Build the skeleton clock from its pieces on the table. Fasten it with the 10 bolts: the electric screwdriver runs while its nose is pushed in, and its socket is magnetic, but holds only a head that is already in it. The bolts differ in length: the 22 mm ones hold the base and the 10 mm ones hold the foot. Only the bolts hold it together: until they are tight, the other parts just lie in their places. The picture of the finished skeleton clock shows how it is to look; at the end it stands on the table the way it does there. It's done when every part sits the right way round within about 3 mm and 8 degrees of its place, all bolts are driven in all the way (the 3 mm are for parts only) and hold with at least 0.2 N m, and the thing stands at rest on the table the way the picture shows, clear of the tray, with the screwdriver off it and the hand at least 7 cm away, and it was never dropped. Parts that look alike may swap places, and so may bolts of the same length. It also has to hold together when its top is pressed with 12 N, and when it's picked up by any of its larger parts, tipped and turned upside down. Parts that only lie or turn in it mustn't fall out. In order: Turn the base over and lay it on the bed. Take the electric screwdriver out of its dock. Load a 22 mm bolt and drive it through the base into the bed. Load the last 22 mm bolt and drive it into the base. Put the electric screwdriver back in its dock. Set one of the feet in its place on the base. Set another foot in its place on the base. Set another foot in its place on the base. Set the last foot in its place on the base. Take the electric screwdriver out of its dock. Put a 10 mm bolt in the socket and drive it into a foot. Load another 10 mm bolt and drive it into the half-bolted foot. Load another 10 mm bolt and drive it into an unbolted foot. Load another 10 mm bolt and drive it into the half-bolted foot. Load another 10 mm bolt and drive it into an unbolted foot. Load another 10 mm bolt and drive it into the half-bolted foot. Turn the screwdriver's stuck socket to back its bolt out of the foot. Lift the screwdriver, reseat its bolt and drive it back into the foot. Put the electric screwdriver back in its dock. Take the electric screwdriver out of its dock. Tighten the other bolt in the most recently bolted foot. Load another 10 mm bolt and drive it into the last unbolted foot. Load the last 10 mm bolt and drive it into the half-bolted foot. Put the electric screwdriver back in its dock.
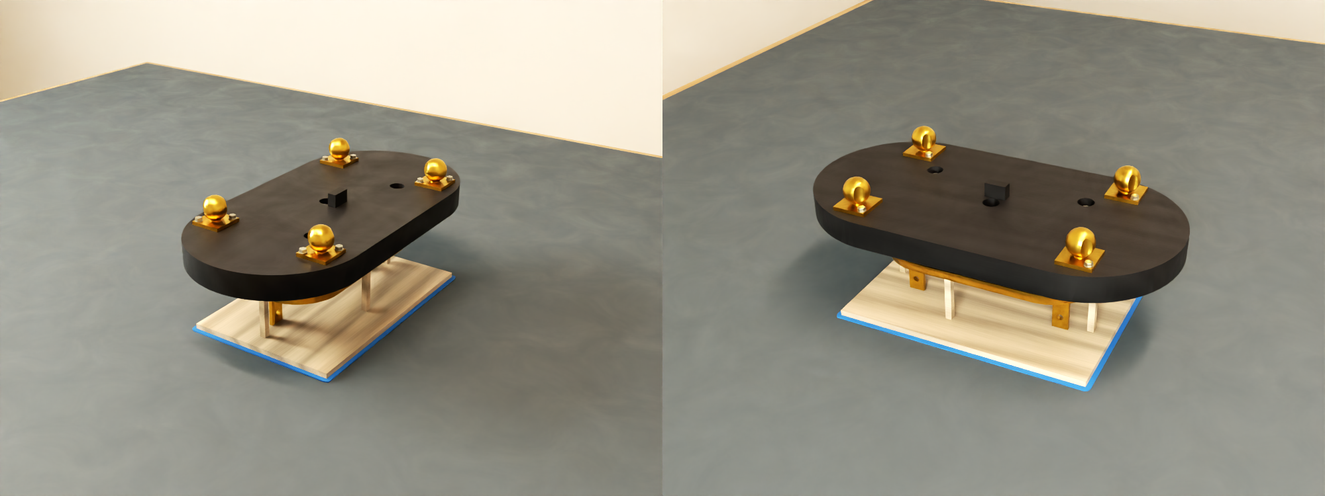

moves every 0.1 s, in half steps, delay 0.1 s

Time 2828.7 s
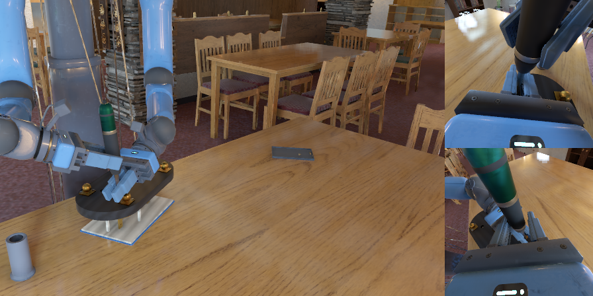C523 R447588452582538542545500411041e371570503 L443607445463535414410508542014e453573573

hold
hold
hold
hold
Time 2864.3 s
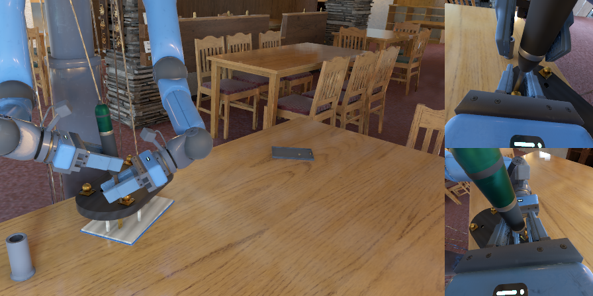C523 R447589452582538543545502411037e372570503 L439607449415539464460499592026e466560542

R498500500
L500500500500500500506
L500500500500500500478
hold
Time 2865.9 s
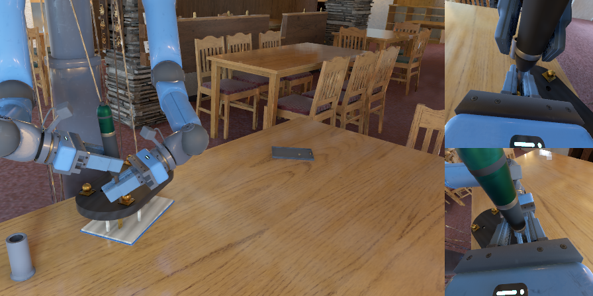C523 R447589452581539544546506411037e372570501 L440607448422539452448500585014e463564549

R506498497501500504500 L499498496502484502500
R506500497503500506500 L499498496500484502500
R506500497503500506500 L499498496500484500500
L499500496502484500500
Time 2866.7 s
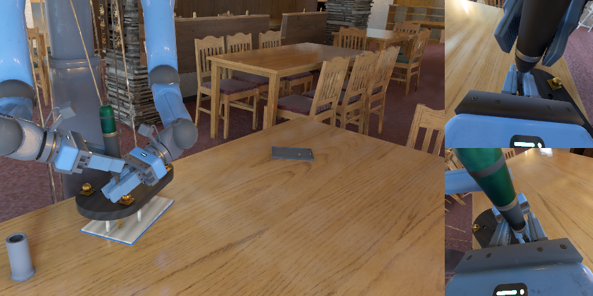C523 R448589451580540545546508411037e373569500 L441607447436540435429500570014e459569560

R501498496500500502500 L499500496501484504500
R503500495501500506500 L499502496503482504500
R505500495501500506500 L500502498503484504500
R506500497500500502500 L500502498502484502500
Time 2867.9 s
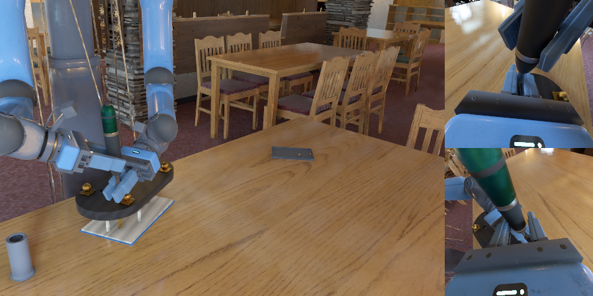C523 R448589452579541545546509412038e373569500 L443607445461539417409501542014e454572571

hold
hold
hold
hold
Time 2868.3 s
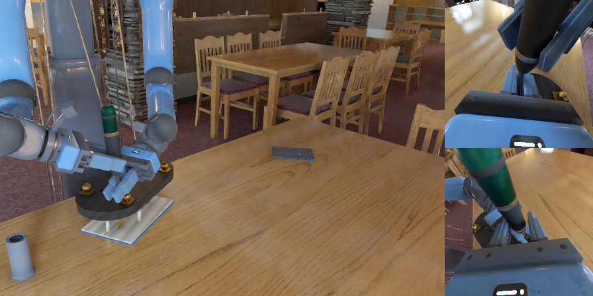C523 R448588452579541545546508412038e373569500 L443607445461540417409500543014e454572572

R501498496500502502525 L498502498501500504515
L496502499503500504509
hold
hold
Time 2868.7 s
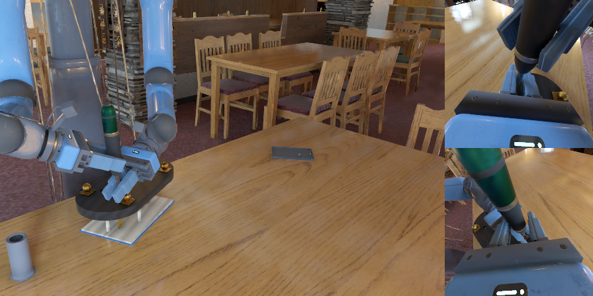C523 R448588452579542545546509411038e373569500 L443607445461540417410500543023e454572571

L502500500
hold
hold
hold
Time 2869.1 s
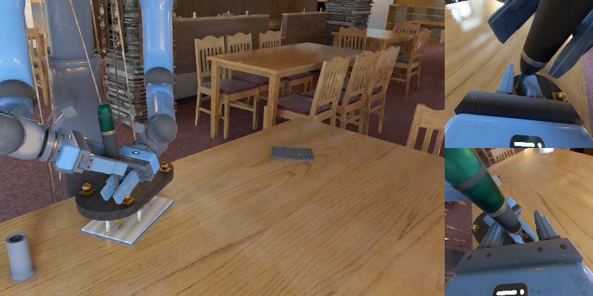C523 R449588451579542545545509411062e373569499 L443607445461540417409499542023e454572571

R498498502500500498500
R496500503497500496500
R496502503 L498500500500504500500
R496500503495500497500 L496500501500518500500
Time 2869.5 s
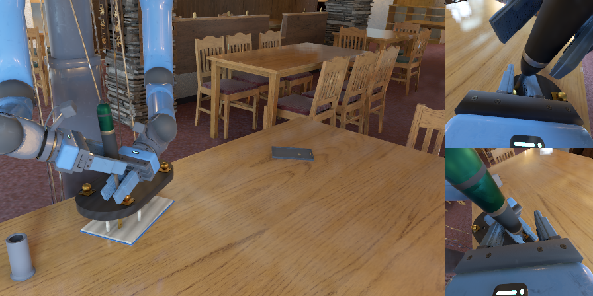C523 R448588451580541544545507411062e373569500 L443607445460540417410499543023e454572571

R495500505495500497500 L494500503500528502500
R497502505497500496500 L494498503498532502500
R499500504497500496500 L493498505500532500500
R498500502 L493498507500532500500
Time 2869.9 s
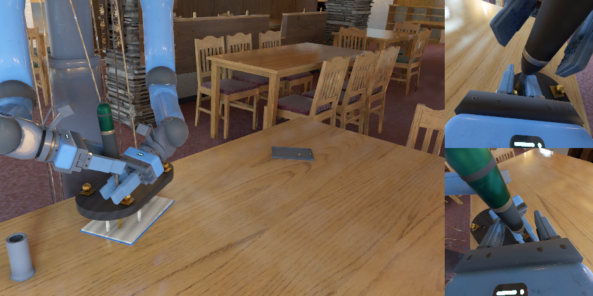C523 R447589452581540543546504411062e372570502 L442607446444539427420498560023e456571566

L495498507500532502500
L493500507502532502500
L493500507502532500500
L493500507500532500500
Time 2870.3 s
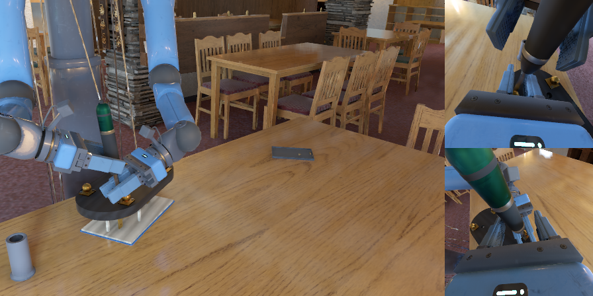C523 R447589452581540543546503411062e372570502 L440607447428539443437498578023e460568557

L495500507500532500500
L495500509502532500500
L497500509502528500500
hold
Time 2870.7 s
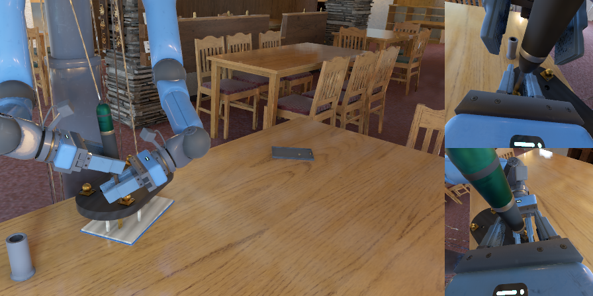C523 R447589452581540543546503411062e372570502 L439607449416539461457498590023e464562545

L498498502
hold
hold
L500500500
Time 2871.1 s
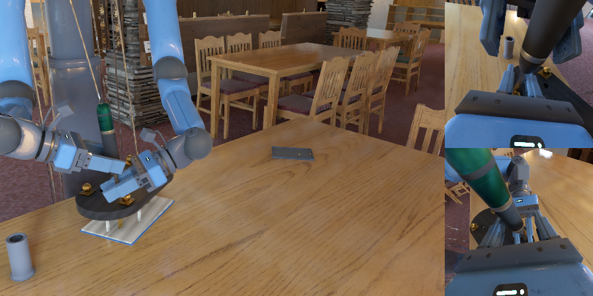C523 R447589452581540543546503411062e372570502 L439607449415539464460498592023e466560542

hold
hold
hold
hold
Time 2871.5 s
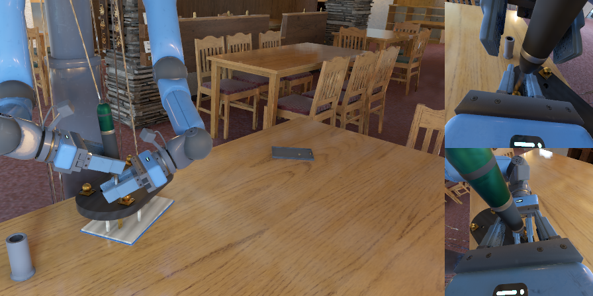C523 R447589452581540543546503411062e372570502 L439607449415539464460497592023e466560542

hold
hold
hold
hold
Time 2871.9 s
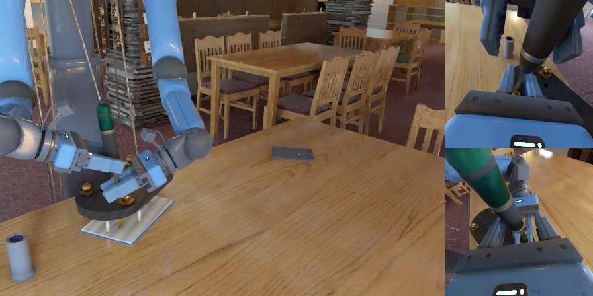C523 R447589452581540543546503411062e372570502 L439607449415539464460498592023e466560542

hold
hold
hold
hold
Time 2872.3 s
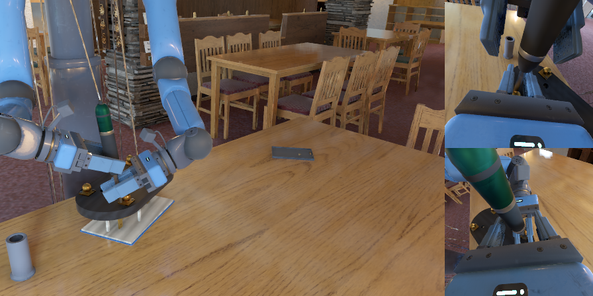C523 R447589452581540543546503411062e372570502 L439607449415539464460498592023e466560542

hold
hold
hold
hold
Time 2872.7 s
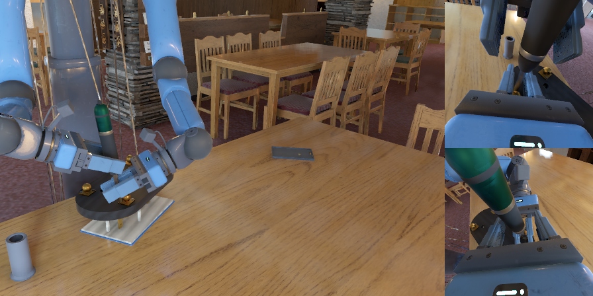C523 R447589452581540543546503411062e372570502 L439607449415539464460497592023e466560542

hold
hold
hold
hold
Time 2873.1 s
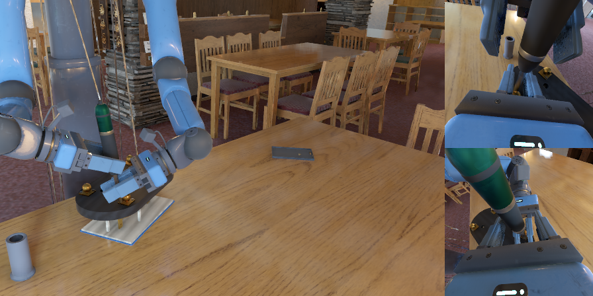C523 R447589452581540543546503411062e372570502 L439607449415539464460497592023e466560542

hold
hold
hold
hold
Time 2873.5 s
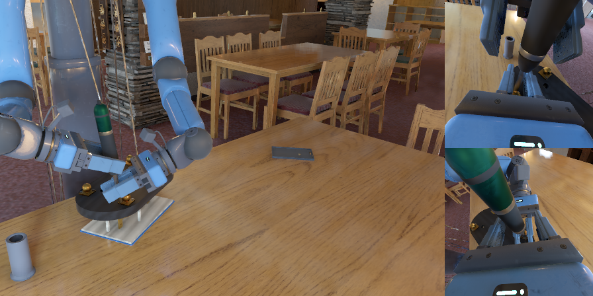C523 R447589452581540543546503411062e372570502 L439607449415539464460497592023e466560542

hold
hold
hold
R500498500500500500487 L500500500500502500503
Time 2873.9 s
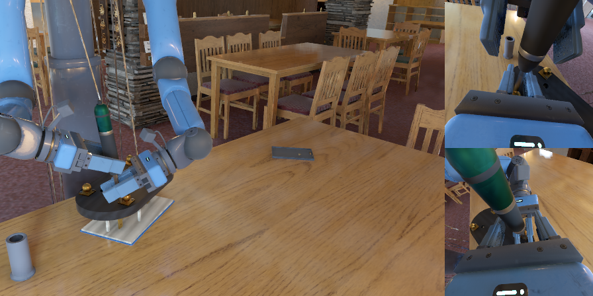C523 R447589452581540543546503411062e372570502 L439607449415539464460497592023e466560542

R498498500
R496500501499500496474
hold
R496500501499500496500 L500498500500498500497
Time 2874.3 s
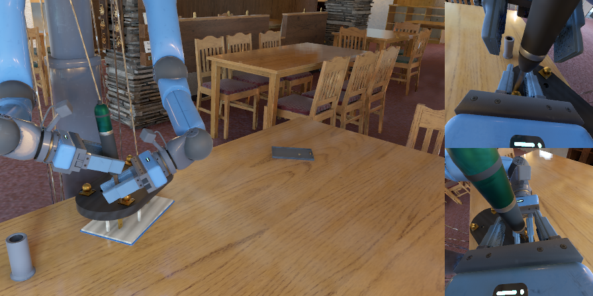C523 R447589452582539543546502411057e372570502 L439607449415539465461497592026e466559542

L500498500500498500474
L500500502500500500500
hold
L500500500
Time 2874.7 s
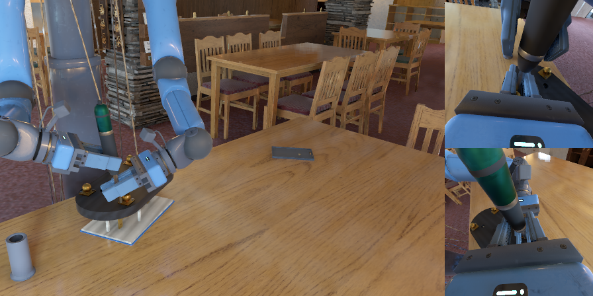C523 R446589452582538543546501411036e371570503 L439607449415539464460498592015e466559542

hold
hold
hold
R502498498502500502500 L498500500504496499500
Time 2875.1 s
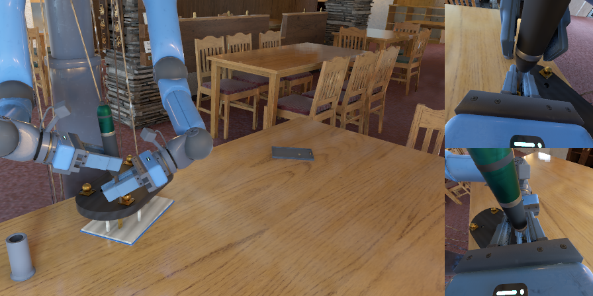C523 R446589452582538543546502411036e371570503 L439607449415539464461499592014e466560542

R505498495507500505500 L500500498502488502500
R505498495505500505500 L499500496502484502500
R504500497503500504500 L499500496502484502500
L497500496502484502500
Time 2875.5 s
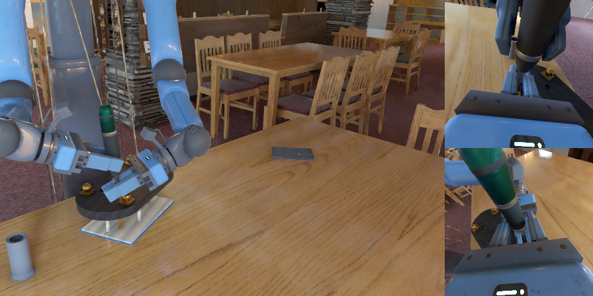C523 R447589452581539544546506411037e372570501 L440607448419539457453499588014e464562546

R500500500500500502500 L497500496502484502500
R502500498501500504500 L497500496503484504500
R506500497503500504500 L499500496503484504500
R508500499503500506500 L497500496502486502500
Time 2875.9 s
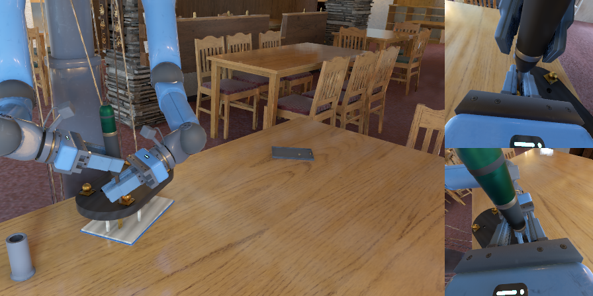C523 R447589452580540545546507411037e373569500 L440607448425539447442499582014e462565552

R508500497501500506500 L497500496502484502500
R505500495 L497500496504484501500
R501500496500502498500 L497500496504484501500
R499498496499502496500 L497500496502484502500
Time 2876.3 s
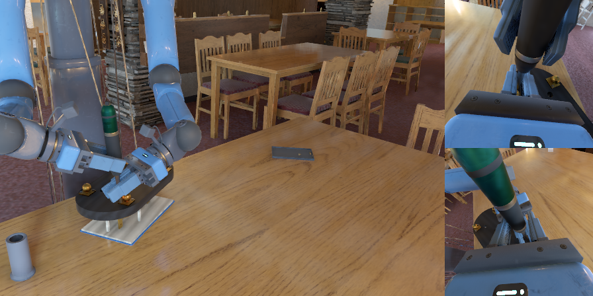C523 R448589452578542546546509412038e373569499 L441607447432539438433499574014e460568557

R499500496499502496500 L499500496502484502500
L499500496503484504500
R502500498500502502500 L499500496503482504500
R504500497501500506500 L499502496503482504500
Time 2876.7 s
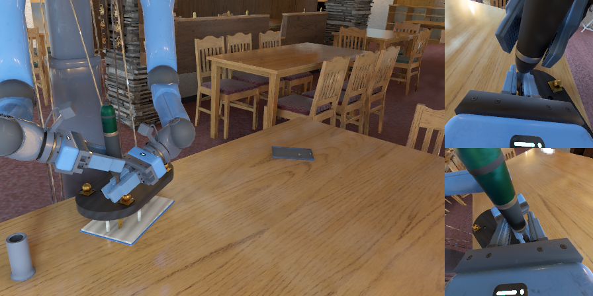C523 R448589452580540545546508411037e373569500 L441607446439539431425500566014e458570562

R506498497501500506500 L499502496502484502500
R505498495 L499502496502484502500
R503498495500500498500 L500502498503484504500
R499498496499500496500 L500502498503484504500
